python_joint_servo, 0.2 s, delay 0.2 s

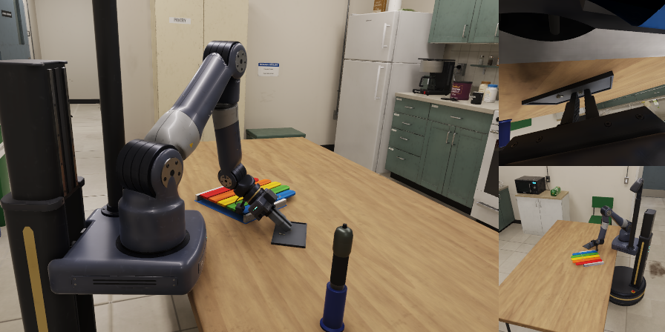R joints -59 57 108 -90 51 -18, 405 235 18, 74 -27 -61, 34 94 0, 12. Torso joints 472. Base. Camera 234 -770 522, 5 95 -30, 100 -4 4
arm.servo_j([-1.027, 1.002, 1.892, -1.575, 0.883, -0.311])
arm.gripper.move(0.012)
torso.move(0.472)
base.move(0.000, 0.000, 0.000)

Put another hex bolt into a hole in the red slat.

arm.servo_j([-1.028, 1.004, 1.893, -1.575, 0.883, -0.309])
arm.gripper.move(0.000)
